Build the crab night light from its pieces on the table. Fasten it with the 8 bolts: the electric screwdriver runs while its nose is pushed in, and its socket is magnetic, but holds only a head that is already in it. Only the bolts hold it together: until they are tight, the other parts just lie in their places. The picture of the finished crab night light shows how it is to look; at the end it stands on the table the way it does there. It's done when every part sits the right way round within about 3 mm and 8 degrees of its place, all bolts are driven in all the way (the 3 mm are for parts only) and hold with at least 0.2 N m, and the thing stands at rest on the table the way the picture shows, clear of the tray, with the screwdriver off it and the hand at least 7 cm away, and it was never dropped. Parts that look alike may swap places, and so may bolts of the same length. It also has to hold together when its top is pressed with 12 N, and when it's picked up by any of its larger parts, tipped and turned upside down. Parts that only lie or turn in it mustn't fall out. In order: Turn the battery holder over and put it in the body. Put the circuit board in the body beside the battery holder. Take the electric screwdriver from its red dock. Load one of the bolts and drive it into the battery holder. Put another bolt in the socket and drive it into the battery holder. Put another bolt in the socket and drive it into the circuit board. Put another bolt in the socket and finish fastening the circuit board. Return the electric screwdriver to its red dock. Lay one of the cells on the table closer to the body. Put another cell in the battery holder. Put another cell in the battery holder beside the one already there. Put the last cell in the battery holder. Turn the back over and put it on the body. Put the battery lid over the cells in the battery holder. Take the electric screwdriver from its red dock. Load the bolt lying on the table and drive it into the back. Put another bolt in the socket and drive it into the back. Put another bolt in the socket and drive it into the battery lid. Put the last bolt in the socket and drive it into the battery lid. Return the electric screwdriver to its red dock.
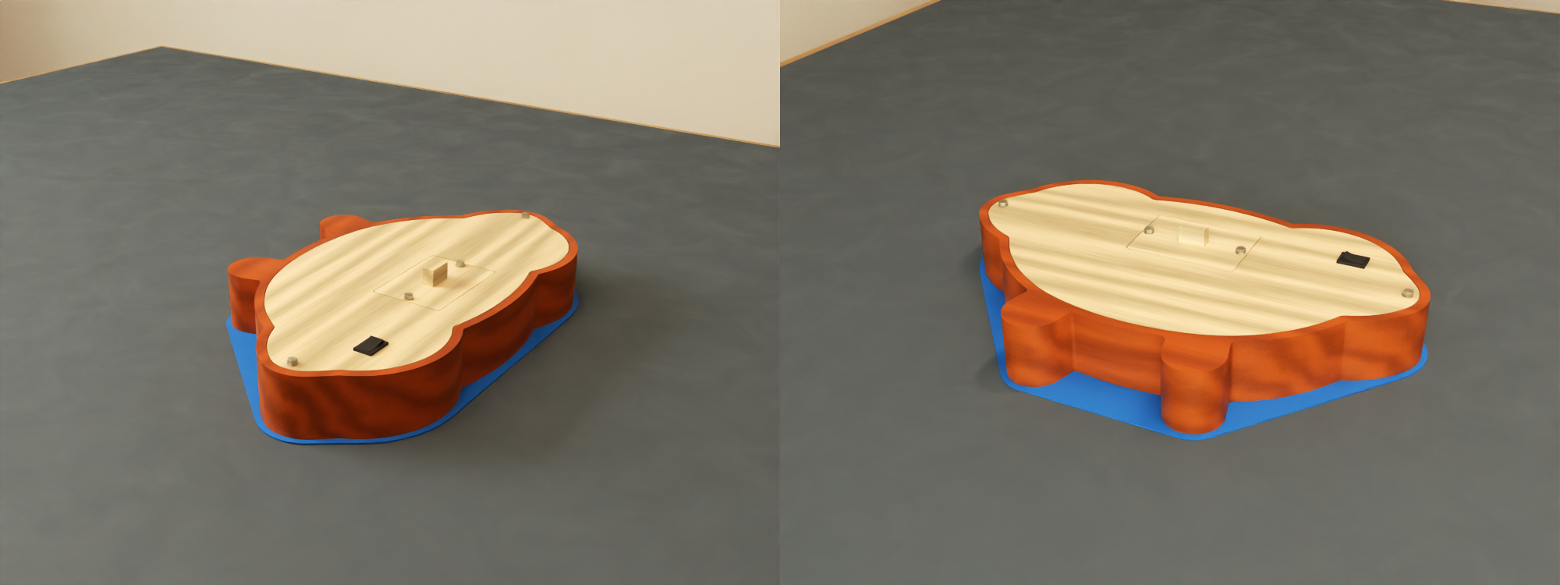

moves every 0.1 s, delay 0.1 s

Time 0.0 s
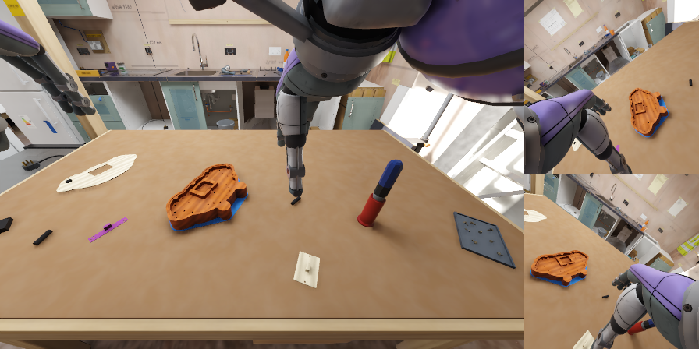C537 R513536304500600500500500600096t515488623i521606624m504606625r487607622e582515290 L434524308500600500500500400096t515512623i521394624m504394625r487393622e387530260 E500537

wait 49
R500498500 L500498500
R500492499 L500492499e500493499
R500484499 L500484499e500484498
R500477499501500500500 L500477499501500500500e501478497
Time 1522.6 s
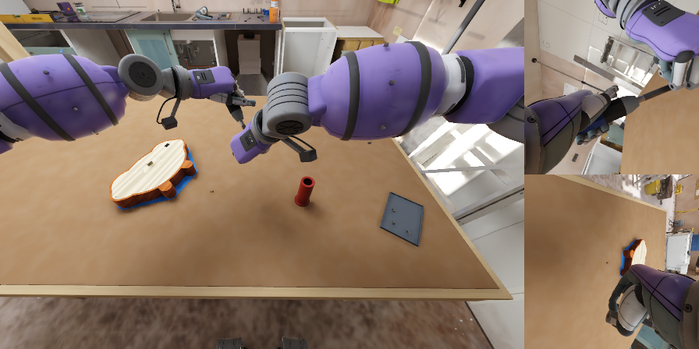C550 R495581339516570570411541480000t517542607i519550608m506544566r490542558e578520297 L481561368529574560411545488000t563403579i521462583m505467572r489469564e397532281 E500550

R503504496e502498499
R504505495
R502503493498497502500
R499500492495493505500
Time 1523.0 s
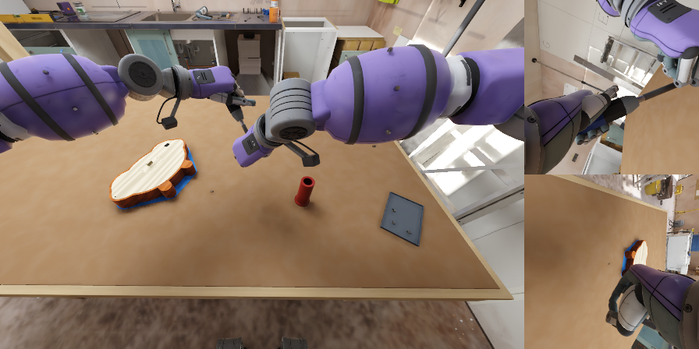C550 R496582337516570570411541479000t517542607i519550608m506544566r490542558e579519296 L481561368529574561411545488000t563403579i521462583m505467572r489469564e397532281 E500550

R497497492493490507500
R496495492493489508500
R495494491492488509500
R495494491492488509500
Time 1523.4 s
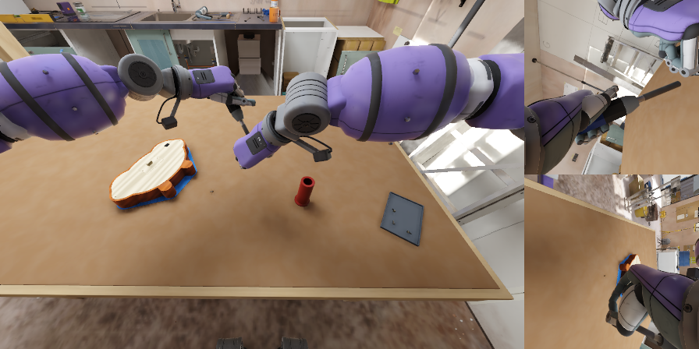C550 R494581333498577563412529462000t517542607i519550608m506544566r490542558e584520294 L481561368529574561412545488000t563403579i521462583m505467572r489469564e397532281 E500550

R496494492493489509500
R496495492493489509500
R496496493494490508500
R497497494495492506500
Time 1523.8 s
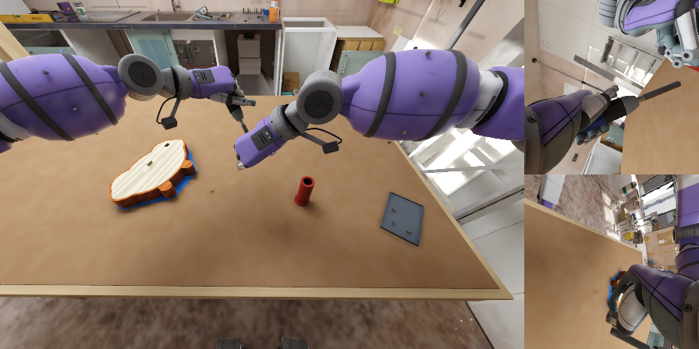C550 R492579329477582552417512445000t517542607i519550608m506544566r490542558e588525292 L481561368529574561412545488000t563403579i521462583m505467572r489469564e397532281 E500550

R498498496497495503500
hold
hold
hold
hold
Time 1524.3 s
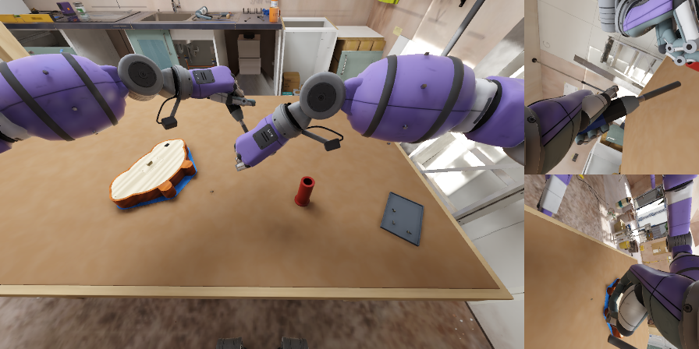C550 R491578328471583548420507440000t517542607i519550608m506544566r490542558e589528291 L481561368529574561411545488000t563403579i521462583m505467572r489469564e397532281 E500550

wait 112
Ri502492494
hold
Ri502491494
hold
hold
hold
hold
hold
hold
hold
hold
hold
hold
hold
hold
hold
hold
hold
hold
hold
hold
R500500500499501501500i502492494 L499498501
R499501500499504501500t502505496i501496496m500500502r500499502 L496493504
R497503500498507501500t501497499i500504499r500499505 L492488507
R495505500498511502500t501492500i499509500m500500507r500498507e499494501 L485486506502498503500
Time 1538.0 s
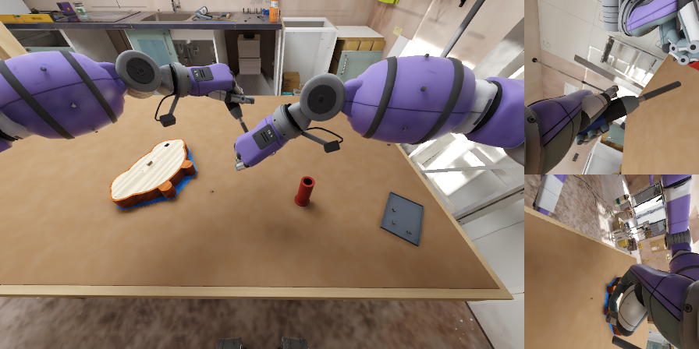C550 R490579328472583548418505443000t517542606i519551607m506544567r490542559e589528291 L480559369529574561411545488000t563403579i521462583m505467572r489469564e397532281 E500550

R495506501497514503500i499509501r500499506 L479488502504497506500
R495506501496516504500m500500505 L473491494507495508500
R494507501496516504500 L470496488508493510500e480476478
R494508500496517504500m500500502e496496502 L469498485509493512500
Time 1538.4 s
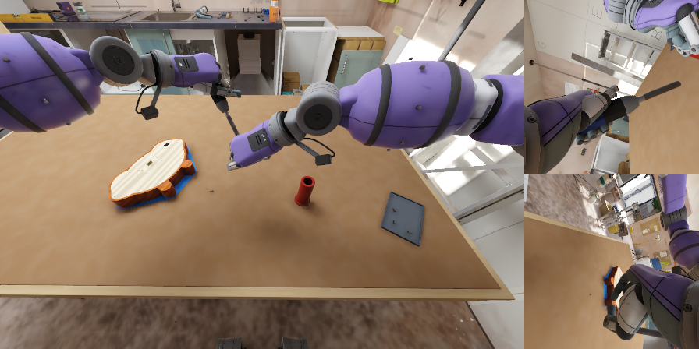C550 R488581328479585549407499462002t518534606i519560608m506544573r490540566e588526291 L469555369518571568408537486000t563403579i521462583m505467572r489469564e394528278 E500550

R494507500496517504500m500500501 L470498485509493512500i501500494e482483475
R493507500496517504500 L470497485509493512500
R493509500496518504500 L469501484509493512500r500498496
R493505502497518504500 L469496485510493511500m500498494
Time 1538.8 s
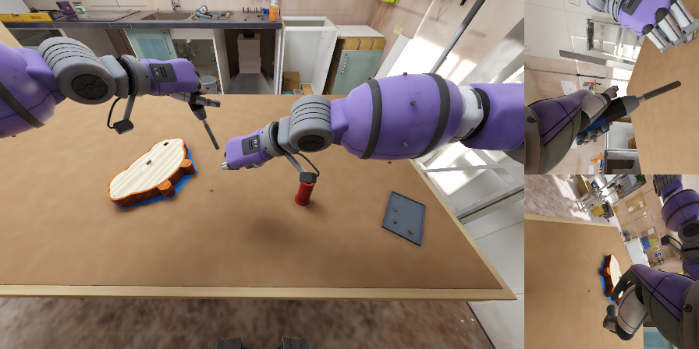C550 R486583328486587548401492487003t518534606i518560608m506544574r490540566e587527292 L455553363499562579405523480000t563403579i521462583m505467572r489469564e385520267 E500550

R493508501496518504500 L468500484509492512500
R494508501496517503500 L468500485509492512500i500500494
R494508501496517504500 L468501486509493512500
R493507502497518504500e488519500 L470500488509494511500
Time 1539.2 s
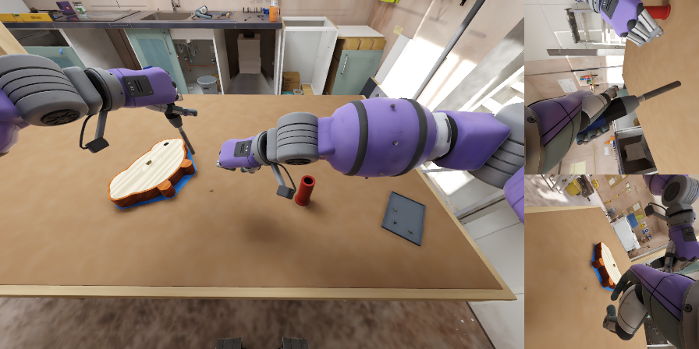C550 R483587329494589545402486514003t518534606i518560608m506544574r490540566e584537293 L441552356480548586405510472000t563403579i521462583m505467571r489469564e379525255 E500550

R493507502497518504500 L475499490508494509500
R493506502496517504500 L483499493505496506500
R494509501496517504500 L490502495503497505500
R494507502497517503500 L495499498m500498494
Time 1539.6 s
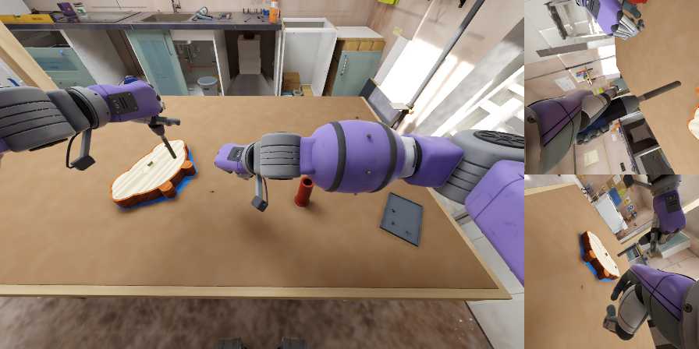C550 R480592330500591540410482540003t518534607i518560608m506544574r490540566e578547294 L430554353468535588406501466000t563403579i521462582m505467571r489469564e376528246 E500550

R494508502496517503500
R493508502496518504500 L500499500
R494508501497517504500e482512502
R494507501497517503500 Li500500494
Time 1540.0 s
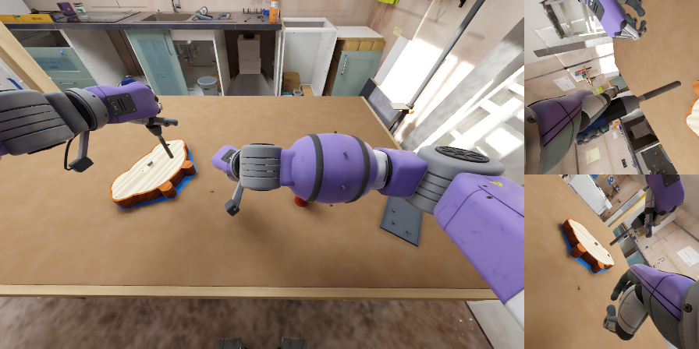C550 R478595331505594534425481563003t518534607i518560608m506544574r490540566e571555294 L430554353467534588406500465000t563403579i521462582m505467571r489469564e376528245 E500550

R494507501496517503500
R494507501496517504500
R494508502496517504500
R493508502496518503500
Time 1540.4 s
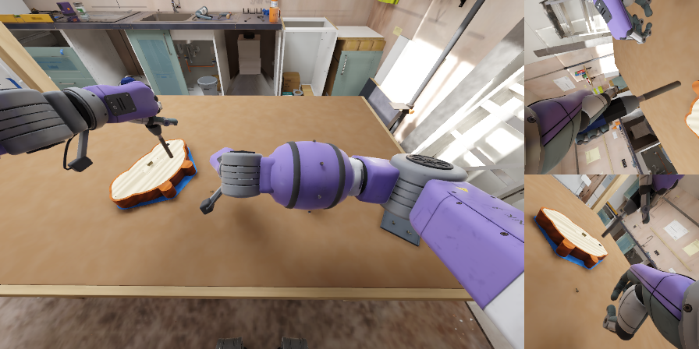C550 R476598331507596528442481579003t518534607i518560608m506544574r490540566e563559295 L430553352467534588406500465000t563403579i521463582m505467571r489469564e376528245 E500550

R494507502496517503500
R494507501497517504500
R495507502497517504500e480506498
R494507502496517503500
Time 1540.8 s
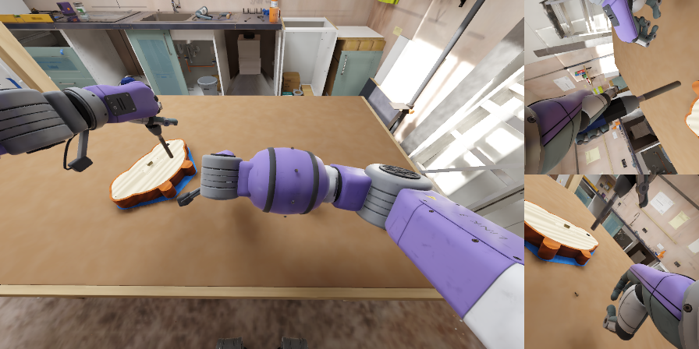C550 R473602331508598519469484594003t518534607i518560608m506544574r490540566e554564294 L430553352467534588406500465000t563403579i521463582m505467571r489469564e376528245 E500550

R494508502496517503500
R495508501496517503500
R495507502496518504500
R495507502497517504500
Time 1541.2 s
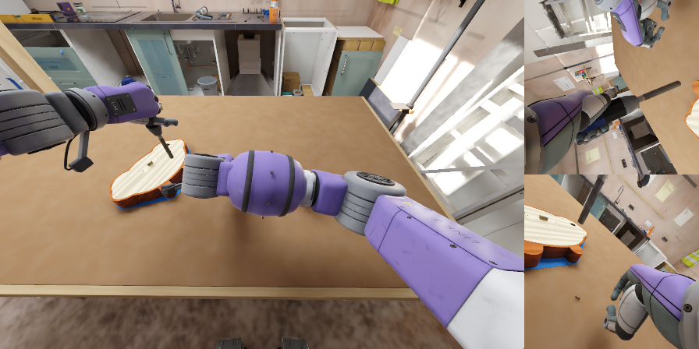C550 R471605332507599510495490599003t518534607i518560608m506544574r490540566e545567292 L430554352467534588406500465000t563403579i521463582m505467571r489469564e376528245 E500550

R495508502497517503500e481502497
R495508501496517503500e481497500
R494508501496517504500e482494501
R493508502497514503500e484492502
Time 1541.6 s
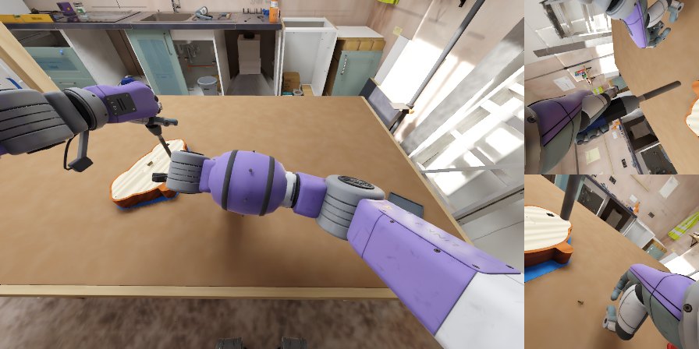C550 R468609332503600503521496598003t518534607i518560608m506544574r490540566e536568291 L430553352467534588406500465000t563403579i521463582m505467571r489469564e376528245 E500550

R493509502498511502500e485491502
R491513502498507502500e487492501
R489515502499504501500e487493501
R489515502e488493501
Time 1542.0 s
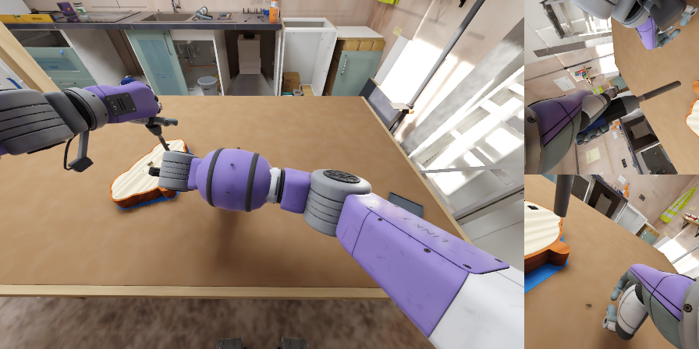C550 R465614333500600500536500593003t518534607i518560608m506544574r490540566e530565291 L430554352467534588406500465000t563403579i521463582m505467571r489469564e376528245 E500550

R491513502e490493501
R496507501
R499502500
hold
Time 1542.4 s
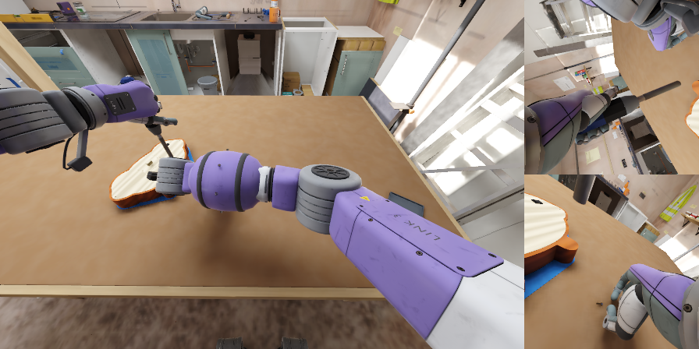C550 R462618334500600500536500593003t518534607i518560608m506544574r490540566e525562291 L430553352467534588406500465000t563403579i521463582m505467571r489469564e376528245 E500550

hold
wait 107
R499501501
R494505503500499500500
R491507504
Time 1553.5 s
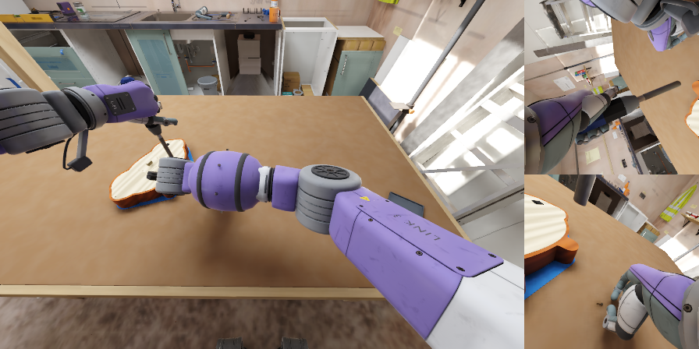C550 R461618334500600500536500593003t518534607i518560608m506544574r490540566e525562291 L430553352467534588406500465000t563403579i521463582m505467571r489469564e376528245 E500550

R492508503500499500500
R494508502
R497508501
R499507500
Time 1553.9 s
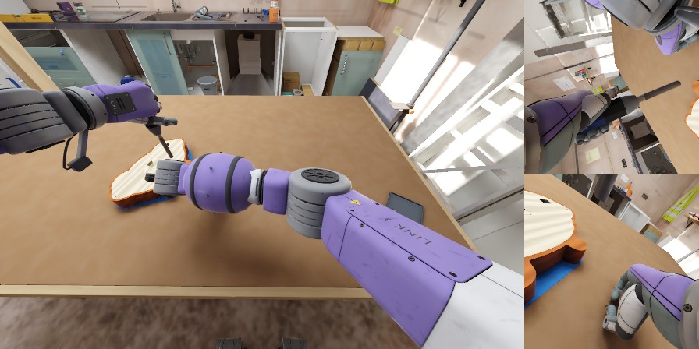C550 R458621335500600500535500594003t518534607i518560608m506544574r490540566e521563290 L430553352467534588406500465000t563403579i521463582m505467571r489469564e376528245 E500550

hold
hold
hold
hold
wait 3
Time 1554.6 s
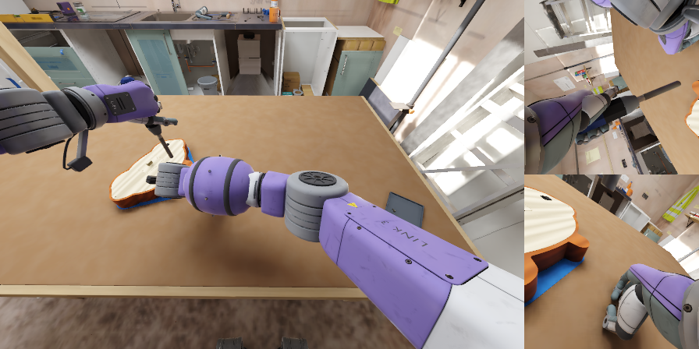C550 R458623336500600500535500594003t518534607i519560608m506544574r490540566e520563289 L430553352467534588406500465000t563403579i521463582m505467571r489469564e376528245 E500550

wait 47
R501501500
Rt500501500i500499500
Rt500505500i500495500
hold
R500501500i500495500
Ri501495500
Rt500498500i500498500
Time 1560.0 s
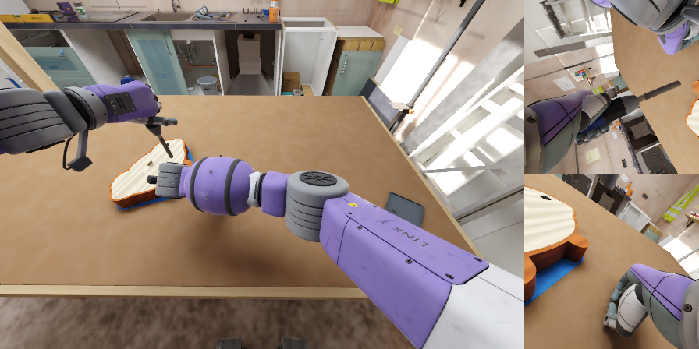C550 R458623336500600500535500594000t518538607i519556608m506543574r490540566e521564289 L430553352467534588406500465000t563403579i521463582m505467571r489469564e376528245 E500550

R500501499500499500500t500499499i500499499m500500499r500500499
Rt500502498i500497498m500500497r500500497
R500501500i500497499
R500500500t500502499m500500497r500500497
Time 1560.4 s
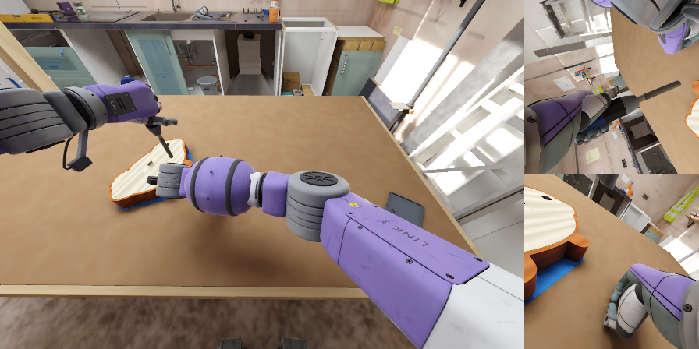C550 R458623336500600500534500594000t518538606i519554607m506544573r490540565e521564289 L430553352467534588406500465000t563403579i521463582m505467571r489469564e376528245 E500550

Rm500500497r500500497
Rm500500497
Rm500500497r500501498
hold
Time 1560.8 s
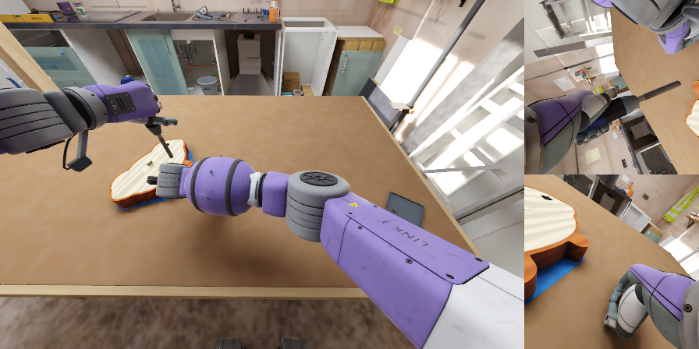C550 R458623336500600500534500594000t518538605i519552607m506544569r490540561e521564289 L430553352467534588406500465000t563403579i521463582m505467571r489469564e376528245 E500550

Rr500501499
hold
hold
hold
hold
hold
hold
hold
hold
Ri500498499
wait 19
Rt500501500
hold
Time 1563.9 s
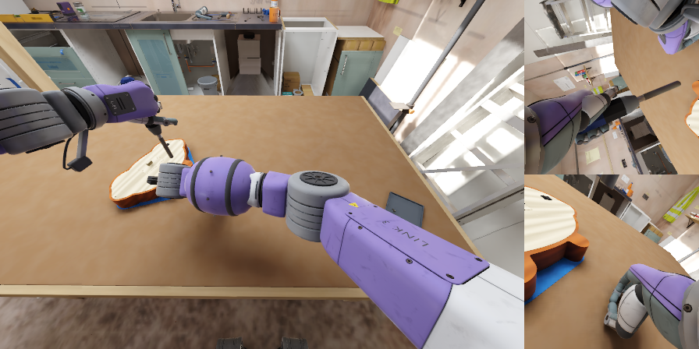C550 R458623336500600500534500594000t518538605i519552607m506544567r490541560e521564289 L430553352467534588406500465000t563403579i521463582m505467571r489469564e376528245 E500550

hold
hold
Rt500502500
hold
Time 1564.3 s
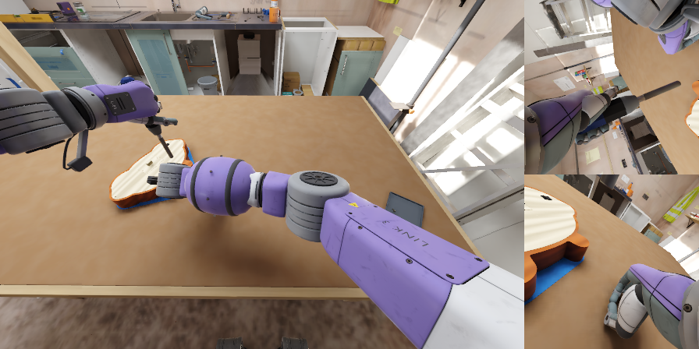C550 R458623336500600500534500594000t518538606i519552607m506544567r490541560e521564289 L430553352467534588406500465000t563403579i521463582m505467571r489469564e376528245 E500550

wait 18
R500500500
hold
hold
hold
hold
hold
hold
hold
hold
hold
hold
hold
R500499500
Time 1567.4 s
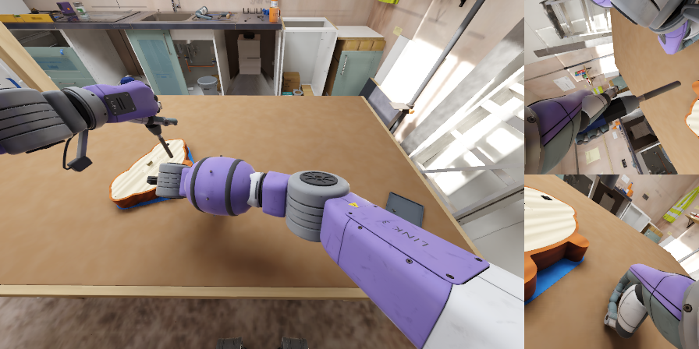C550 R458623336500600500534500594000t518539606i519552607m506544567r490541560e521564289 L430553352467534588406500465000t563403579i521463582m505467571r489469564e376528245 E500550

hold
R500498500
R500497500i501497499
R500496500
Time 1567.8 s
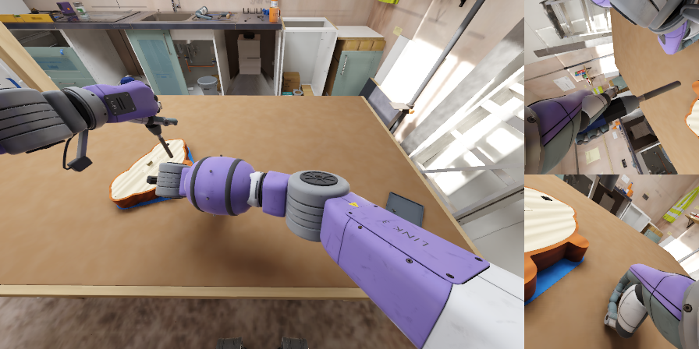C550 R458623336500600500534500594000t518539606i519552607m506544567r490541560e521563289 L430553352467534588406500465000t563403579i521463582m505467571r489469564e376528245 E500550

R500496500
R500497500t500503499
hold
Rt501503499
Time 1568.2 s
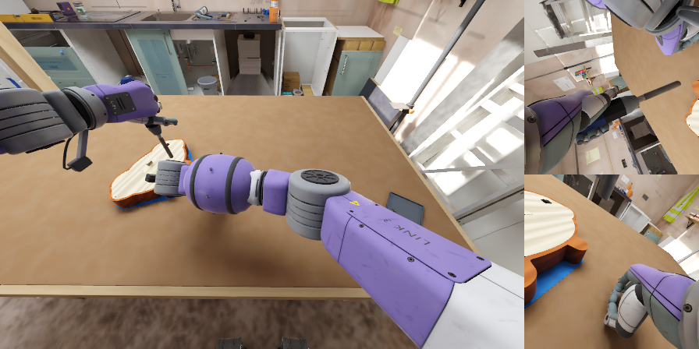C550 R458621336500600500534500594000t518538607i520551608m506544567r490541560e521563289 L430553352467534588406500465000t563403579i521463582m505467571r489469564e376528245 E500550

Ri500497498
Ri500498499
hold
hold
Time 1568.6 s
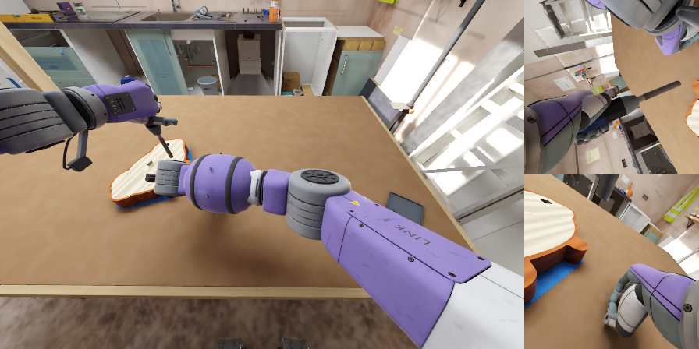C550 R458621336500600500534500594000t518539607i520551608m506544567r490541560e521563290 L430553352467534588406500465000t563403579i521463582m505467571r489469564e376528245 E500550

hold
hold
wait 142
R500499500t500504498i500496498
R500498500t501508495i501492495
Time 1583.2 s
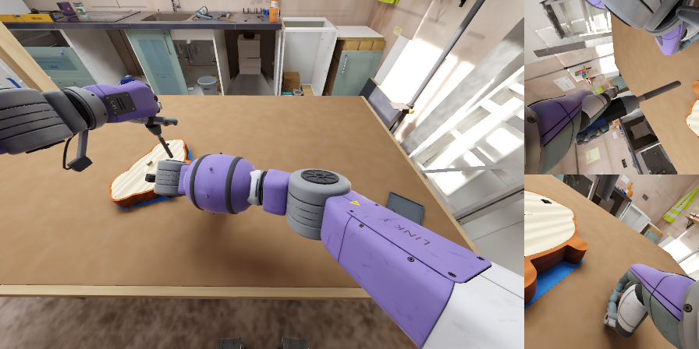C550 R458621336500600500534500594000t518539607i520552608m506544567r490541560e521563289 L430553352467534588406500465000t563403579i521463582m505467571r489469564e376528245 E500550

R500498500t502514492i503488492m500501499r500500499
R500498500t502516490i503486490m500501498r500501498
R500498500m500500497r500501497
R500497500m500500497
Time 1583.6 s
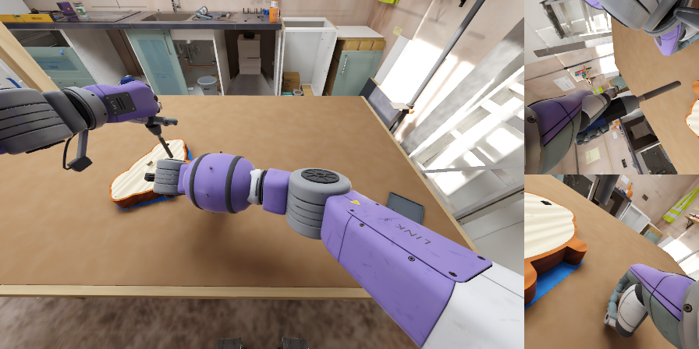C550 R458620336500600500534500594000t518539607i519551608m506544566r490542558e521563290 L430553352467534588406500465000t563403579i521463582m505467571r489469564e376528245 E500550

Rr500501498
hold
Rm500501499
hold
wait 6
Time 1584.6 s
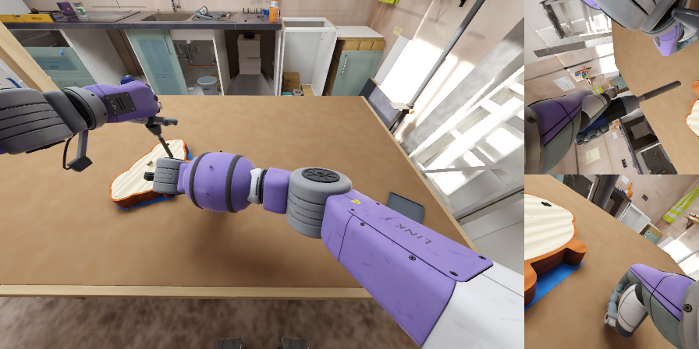C550 R458620336500600500534500594000t518539607i519552608m506545563r490543556e521562290 L430553352467534588406500465000t563403579i521463582m505467571r489469564e376528245 E500550

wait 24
Rt501516489
hold
hold
hold
hold
hold
hold
hold
Ri503486490
hold
hold
hold
hold
hold
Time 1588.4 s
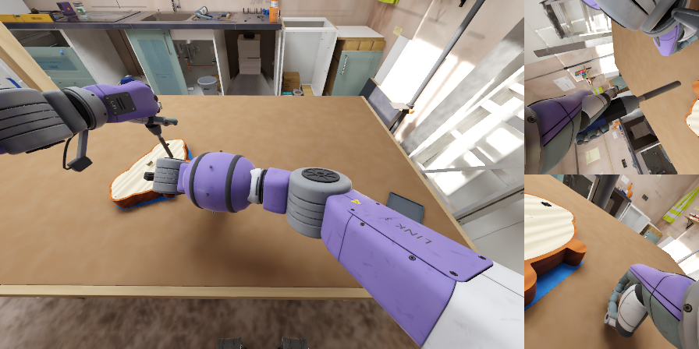C550 R458620336500600500534500594000t518539607i519552608m506545563r490543556e521562290 L430553352467534588406500465000t563403579i521463582m505467571r489469564e376528245 E500550

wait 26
R500499500
R501496499i503486491
R501491499
R502486500
R504482501i503486490
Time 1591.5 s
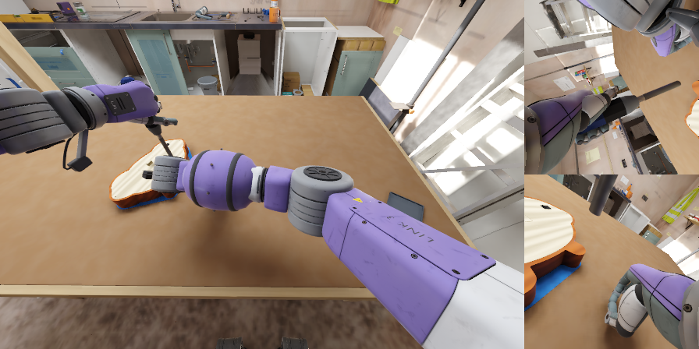C550 R458617335500600500534500594000t517540606i519551609m506545563r490543556e522562290 L430553352467534588406500465000t563403579i521463582m505467571r489469564e376528245 E500550

R507477501499499500500e511488509
R510473500498497499500e514480514
R510479498496493498500
R508492494493489498500
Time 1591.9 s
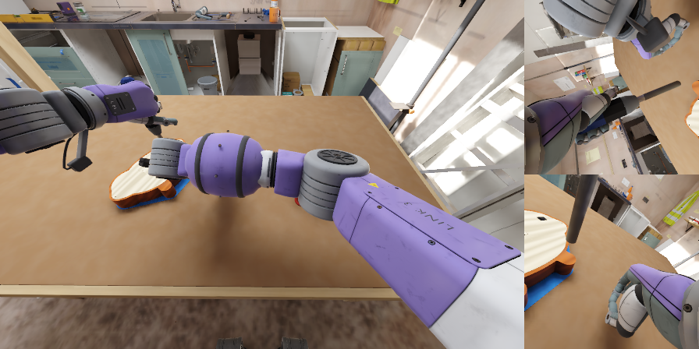C550 R462607336501600498531501595000t517540606i519552609m506545563r490543556e526556294 L430553352467534588406500465000t563403579i521463582m505467571r489469564e376528245 E500550

R506500493491486497500e514494505
R506503493491485497500
R505503493491484497500
R506503493491484498500
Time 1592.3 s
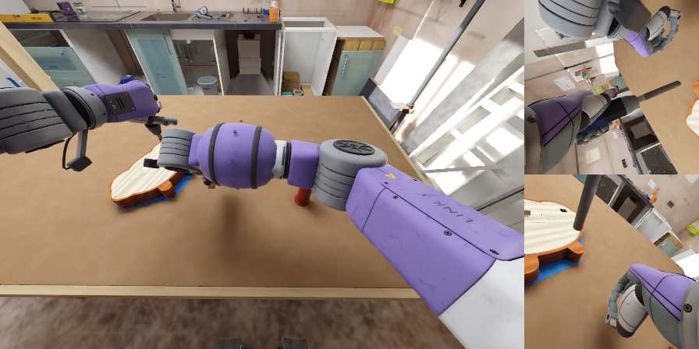C550 R465607332507599487511513599000t517540606i519552609m506545563r490543556e532554297 L430553352467534588406500465000t563403579i521463582m505467571r489469564e376528245 E500550

R506502493493484499500
R507502494494483499500
R507501494494483499500
R506500494493483499500
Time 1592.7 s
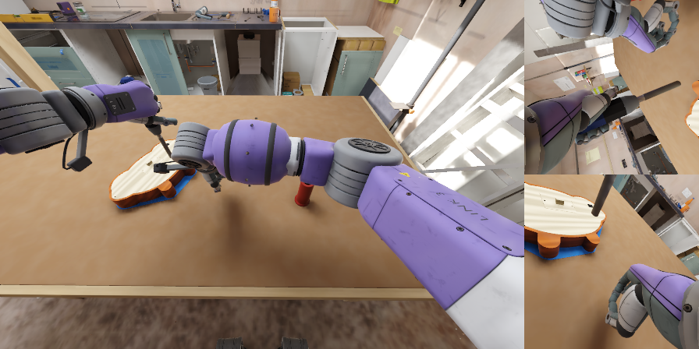C550 R468608329514597479486523596000t517540606i519552609m506545563r490543556e538554298 L430553352467534588406500465000t563403579i521463582m505467571r489469564e376528245 E500550

R507499494494483500500
R507499494495483501500e514496502
R508499495496483501500
R507498496497482501500
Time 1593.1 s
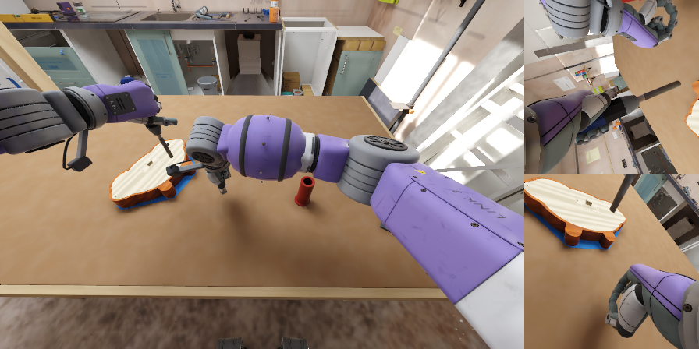C550 R470608327519595475465530589000t517540606i519552609m506545563r490543556e544553299 L430553352467534588406500465000t563403579i521463582m505467571r489469564e376528245 E500550

R507498496497482501500
R507497497497483502500
R507497497498483502500
R507496496499482502500
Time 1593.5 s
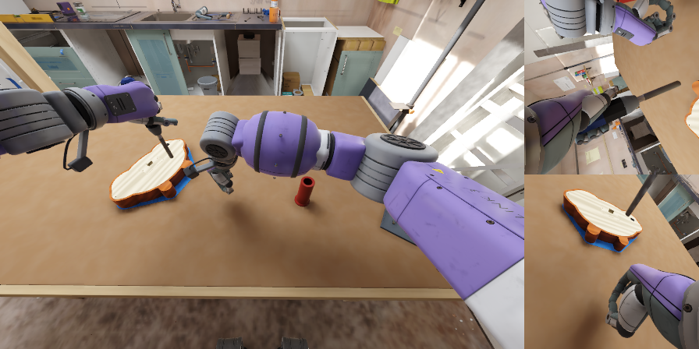C550 R473607325524594477442532575000t517540606i519552609m506545563r490543556e550552299 L430553352467534588406500465000t563403579i521463582m505467571r489469564e376528245 E500550

R507495497500482503500
R507495498500483503500
R508496498500483503500t503515490
R507496497501483504500
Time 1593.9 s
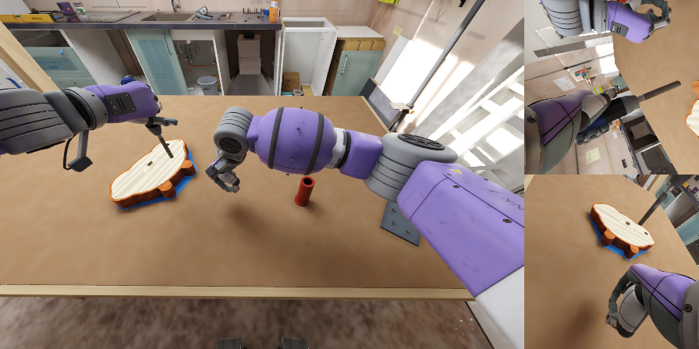C550 R477605324525595485421530554000t517540606i519552609m506545563r490543556e556552299 L430553352467534588406500465000t563403579i521463582m505467571r489469564e376528245 E500550

R508495498502482504500
R508493499503483504500
R507493500504483504500
R508494500504483504500
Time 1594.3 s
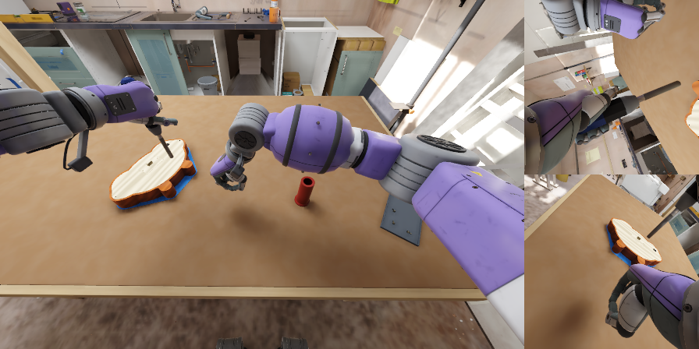C550 R480602324522597495408523532000t517540606i519552609m506545563r490543556e562552298 L430553352467534588406500465000t563403579i521463582m505467571r489469564e376528245 E500550

R508493500505483505500
R507493500505484505500
R507493500506484504500
R507492500507484505500
